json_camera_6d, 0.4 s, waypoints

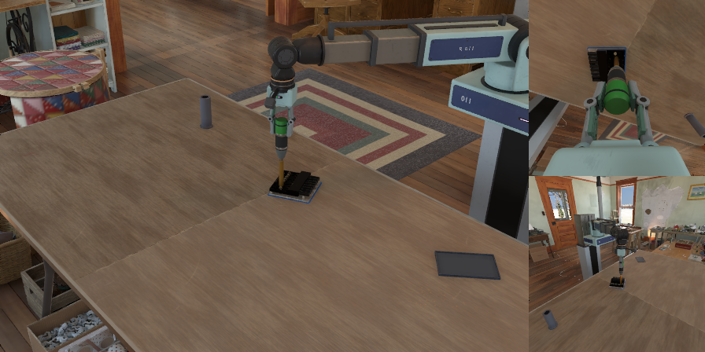R 49 -132 1876, 0 86 51, -94 -17 29, 35. Base. Camera 1040, -1 -86 -50
{"arm": {"position": [0.049, -0.132, 1.876], "rotation": [-0.334, 0.484, -0.809, -0.942, -0.170, 0.288], "gripper": 0.035}, "base": [0.000, 0.000, 0.000]}

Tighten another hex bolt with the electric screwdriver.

{"arm": {"position": [0.049, -0.128, 1.878], "rotation": [-0.335, 0.481, -0.810, -0.942, -0.170, 0.288], "gripper": 0.020}, "base": [0.000, 0.000, 0.000]}
